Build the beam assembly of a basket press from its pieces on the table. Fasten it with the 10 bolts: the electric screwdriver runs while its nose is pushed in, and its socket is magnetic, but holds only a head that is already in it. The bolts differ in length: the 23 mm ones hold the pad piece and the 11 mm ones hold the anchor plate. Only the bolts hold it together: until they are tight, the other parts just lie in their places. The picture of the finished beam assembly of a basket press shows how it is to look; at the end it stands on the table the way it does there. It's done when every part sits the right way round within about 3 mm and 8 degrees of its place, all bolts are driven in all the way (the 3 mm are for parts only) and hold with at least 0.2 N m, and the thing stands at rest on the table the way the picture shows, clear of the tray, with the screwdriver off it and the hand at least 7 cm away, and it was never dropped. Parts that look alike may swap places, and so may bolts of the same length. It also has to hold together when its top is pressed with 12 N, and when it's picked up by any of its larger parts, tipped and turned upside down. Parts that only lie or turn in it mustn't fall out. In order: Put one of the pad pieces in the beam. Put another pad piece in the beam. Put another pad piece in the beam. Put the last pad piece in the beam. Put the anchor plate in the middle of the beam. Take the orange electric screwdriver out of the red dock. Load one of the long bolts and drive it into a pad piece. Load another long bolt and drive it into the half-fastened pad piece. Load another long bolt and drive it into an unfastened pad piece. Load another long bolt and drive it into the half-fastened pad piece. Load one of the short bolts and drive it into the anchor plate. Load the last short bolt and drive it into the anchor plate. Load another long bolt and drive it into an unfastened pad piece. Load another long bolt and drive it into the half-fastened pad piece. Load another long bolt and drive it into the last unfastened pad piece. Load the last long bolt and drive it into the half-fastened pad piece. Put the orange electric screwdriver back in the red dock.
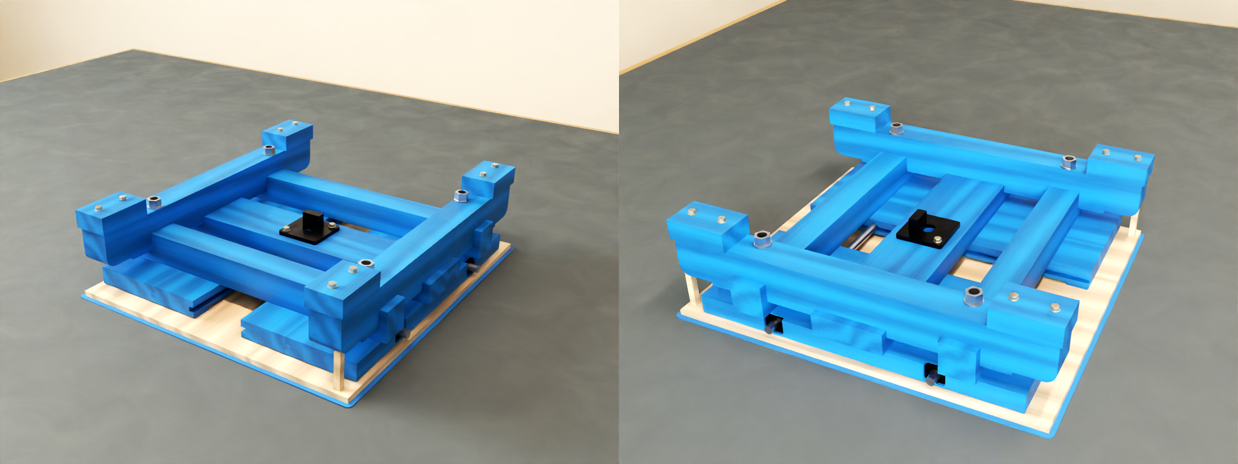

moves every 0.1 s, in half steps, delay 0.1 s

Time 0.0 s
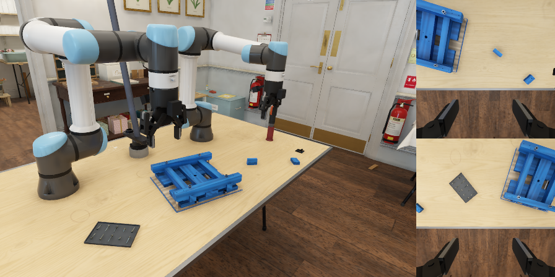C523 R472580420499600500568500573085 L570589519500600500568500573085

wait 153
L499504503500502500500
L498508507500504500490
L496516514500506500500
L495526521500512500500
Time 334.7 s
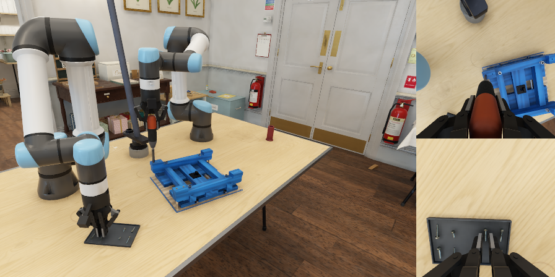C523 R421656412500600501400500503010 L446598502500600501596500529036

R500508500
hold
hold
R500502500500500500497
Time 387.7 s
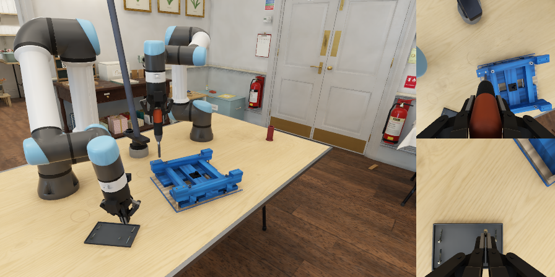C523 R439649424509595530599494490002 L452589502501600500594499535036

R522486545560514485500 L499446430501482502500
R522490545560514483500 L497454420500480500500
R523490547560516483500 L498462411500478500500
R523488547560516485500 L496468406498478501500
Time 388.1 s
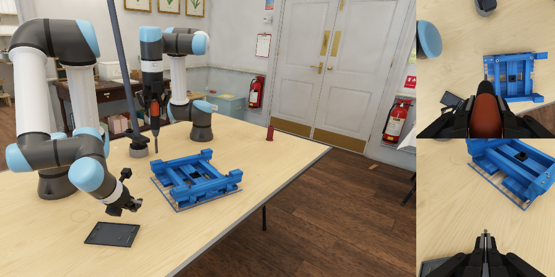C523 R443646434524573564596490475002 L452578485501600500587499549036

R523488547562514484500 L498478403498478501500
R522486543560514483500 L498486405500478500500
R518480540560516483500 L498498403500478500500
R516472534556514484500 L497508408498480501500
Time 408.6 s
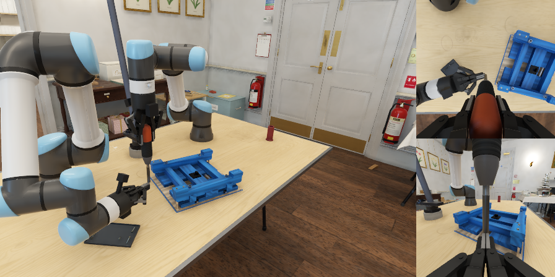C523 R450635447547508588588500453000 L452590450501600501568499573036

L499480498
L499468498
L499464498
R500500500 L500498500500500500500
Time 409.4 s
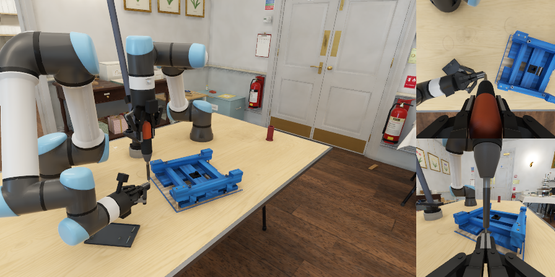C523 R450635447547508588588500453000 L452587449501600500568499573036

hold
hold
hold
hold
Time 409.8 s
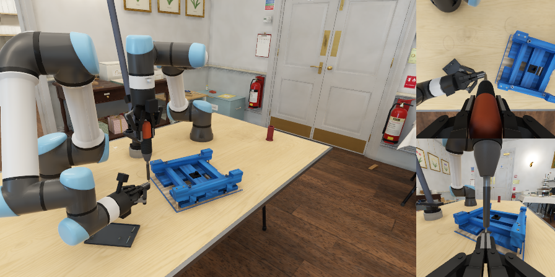C523 R450635447547508588588500453000 L452587449501600500568499573036

hold
hold
hold
hold
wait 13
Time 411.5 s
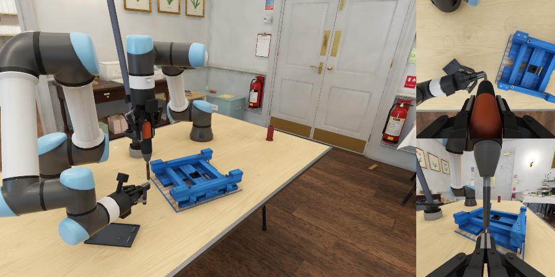C523 R450635447547508588588500453000 L452587449501600500568499573036

hold
hold
hold
hold
hold
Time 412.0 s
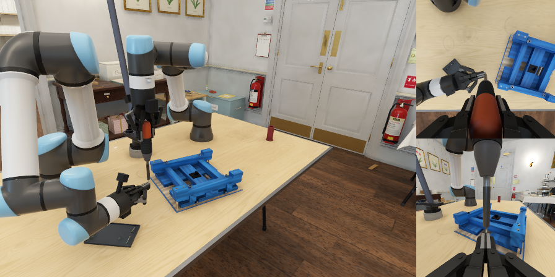C523 R450635447547508588588500453000 L452587449501600500568499573036

hold
hold
hold
hold
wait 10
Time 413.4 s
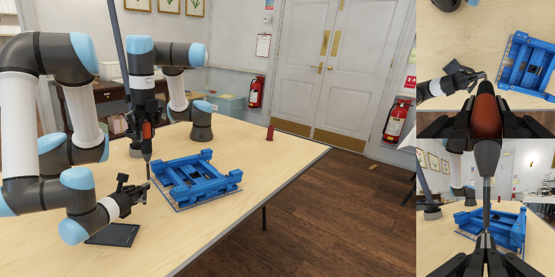C523 R450635447547508588588500453000 L452587449501600500568499573036

hold
hold
hold
hold
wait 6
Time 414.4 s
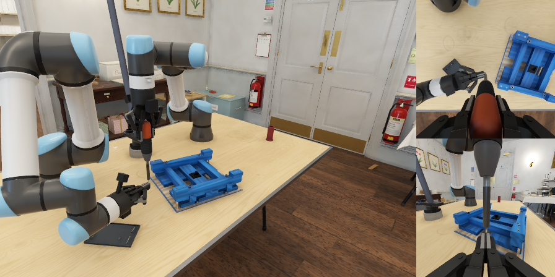C523 R450635447547508588588500453000 L452587449501600500568499573036

hold
hold
hold
hold
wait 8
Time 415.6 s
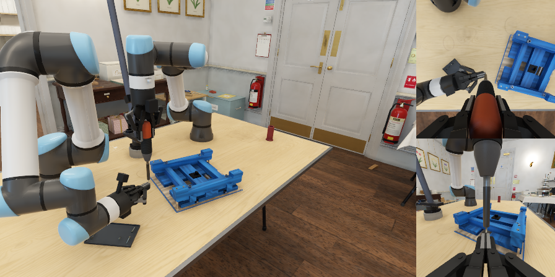C523 R450635447547508588588500453000 L452587449501600500568499573036

hold
hold
hold
hold
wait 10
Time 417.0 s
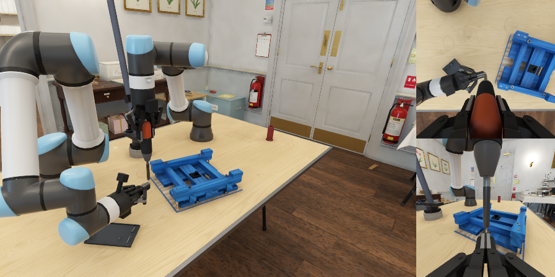C523 R450635447547508588588500453000 L452587449501600500568499573036

hold
hold
hold
hold
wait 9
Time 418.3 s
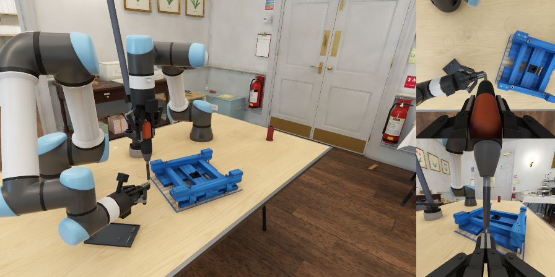C523 R450635447547508588588500453000 L452587449501600500568499573036

hold
hold
hold
hold
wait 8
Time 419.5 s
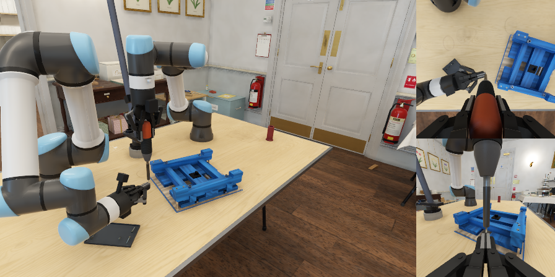C523 R450635447547508588588500453000 L452587449501600500568499573036

hold
hold
hold
hold
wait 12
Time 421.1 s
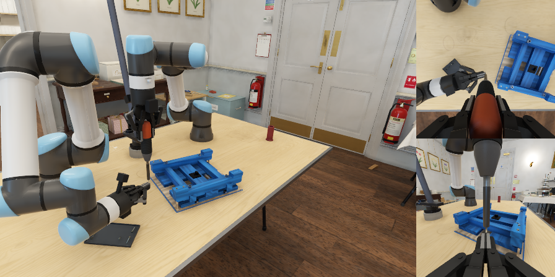C523 R450635447547508588588500453000 L452587449501600500568499573036

hold
hold
hold
hold
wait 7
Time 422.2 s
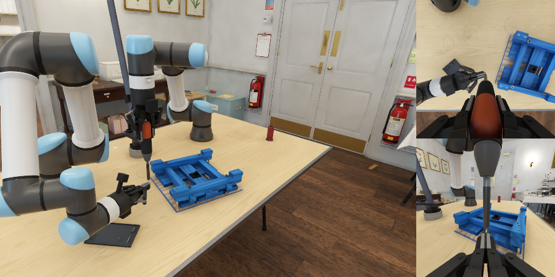C523 R450635447547508588588500453000 L452587449501600500568499573036

hold
hold
hold
hold
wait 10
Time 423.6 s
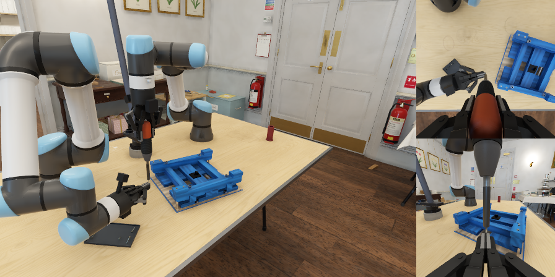C523 R450635447547508588588500453000 L452587449501600500568499573036

hold
hold
hold
hold
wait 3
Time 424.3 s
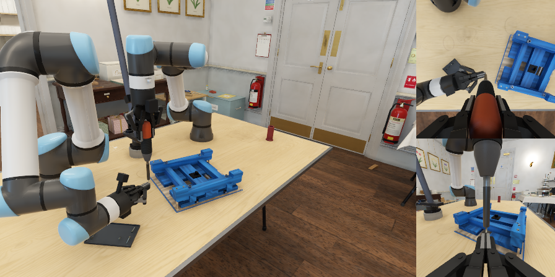C523 R450635447547508588588500453000 L452587449501600500568499573036

hold
hold
hold
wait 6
L500494500
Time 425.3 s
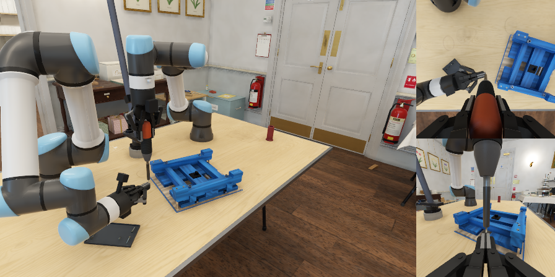C523 R450635447547508588588500453000 L452587449501600500568499573036

L500488500
L500482500
L500480500
L500482500
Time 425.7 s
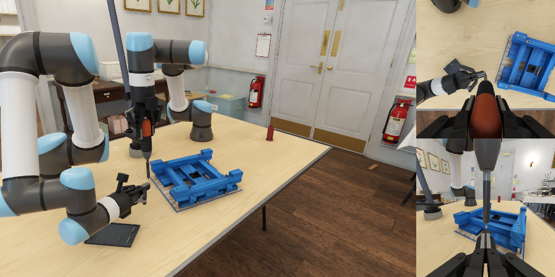C523 R450635447547508588588500453000 L452584449501600500568499573036

L500486500
hold
hold
hold
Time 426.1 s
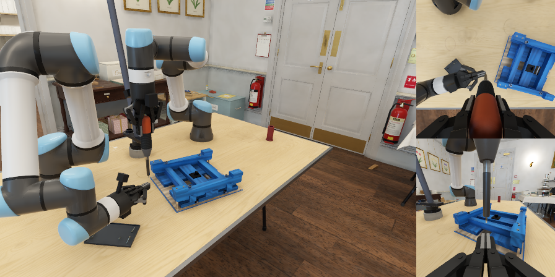C523 R450635447547508588588500453000 L452583449501600500568499573036

hold
hold
hold
hold
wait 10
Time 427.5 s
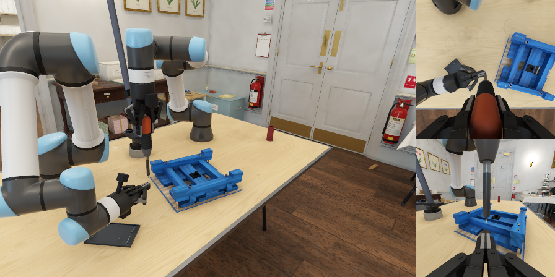C523 R450635447547508588588500453000 L452582449501600500568499573036

hold
hold
hold
hold
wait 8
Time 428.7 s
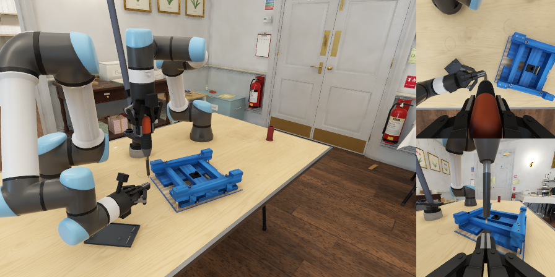C523 R450635447547508588588500453000 L452582449501600500568499573036

hold
hold
hold
hold
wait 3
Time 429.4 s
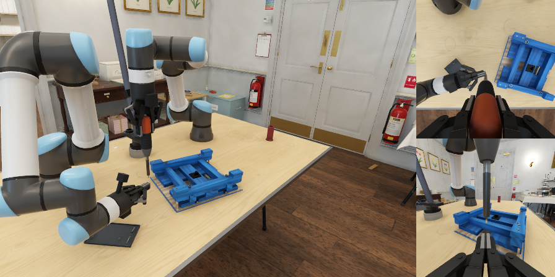C523 R450635447547508588588500453000 L452582449501600500568499573036

hold
hold
hold
hold
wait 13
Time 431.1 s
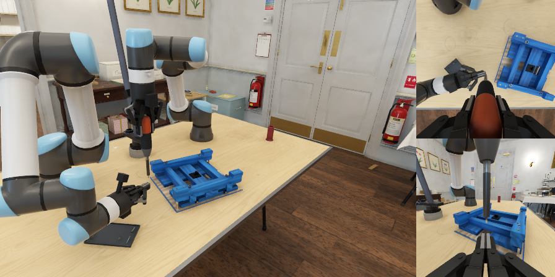C523 R450635447547508588588500453000 L452582449501600500568499573036

hold
hold
hold
hold
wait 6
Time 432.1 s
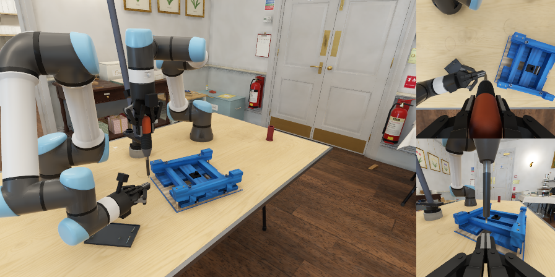C523 R450635447547508588588500453000 L452582449501600500568499573036

hold
hold
hold
hold
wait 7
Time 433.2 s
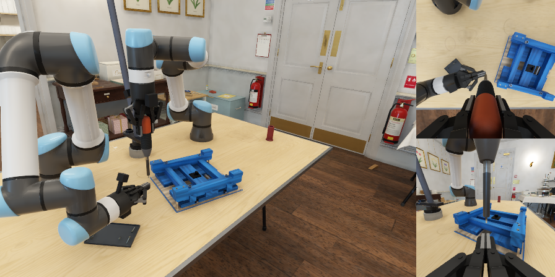C523 R450635447547508588588500453000 L452582449501600500568499573036

hold
hold
hold
hold
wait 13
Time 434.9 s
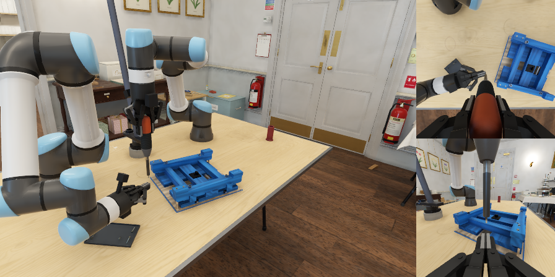C523 R450635447547508588588500453000 L452582449501600500568499573036

hold
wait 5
R499500498 L500496500
R495500493 L500492500
R490498482497498497500 L501484502
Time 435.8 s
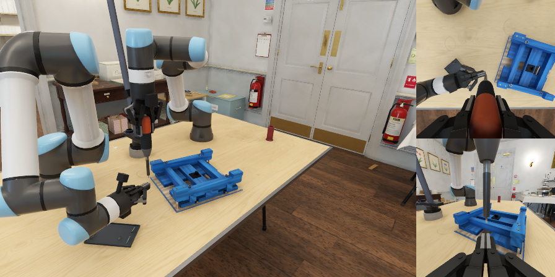C523 R450635447547508588588500453000 L452582449501600500568499573036

R486498471493496492500 L505476507
R482498468483490483509 L510468516
R482498468470482470500 L521464529
R483500470459476457500 L533470546
